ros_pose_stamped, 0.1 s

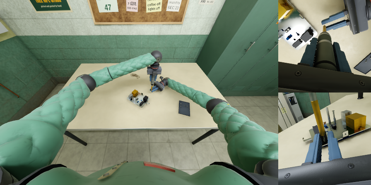R 777 -136 65, -57 82 -5, 82 57 1, 13. L 774 -130 205, 0 0 -100, 0 -100 0, 30. Base. Head -1 47. Camera 146 -4 733, 67 -1 -74, -1 -100 0
right_pose: {position: {x: 0.7772, y: -0.1360, z: 0.0648}, orientation: {x: -0.332, y: -0.644, z: -0.322, w: 0.610}}
right_gripper: {position: 0.0133}
left_pose: {position: {x: 0.7737, y: -0.1303, z: 0.2052}, orientation: {x: 1.000, y: 0.001, z: -0.002, w: 0.001}}
left_gripper: {position: 0.0297}
base: {forward: 0.0000, left: 0.0000, turn_left: 0.000}
head: {pan: -0.011, tilt: 0.825}

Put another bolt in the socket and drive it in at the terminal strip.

right_pose: {position: {x: 0.7773, y: -0.1365, z: 0.0642}, orientation: {x: -0.332, y: -0.643, z: -0.323, w: 0.610}}
right_gripper: {position: 0.0134}
left_pose: {position: {x: 0.7738, y: -0.1304, z: 0.2064}, orientation: {x: 1.000, y: 0.001, z: -0.002, w: 0.000}}
left_gripper: {position: 0.0002}
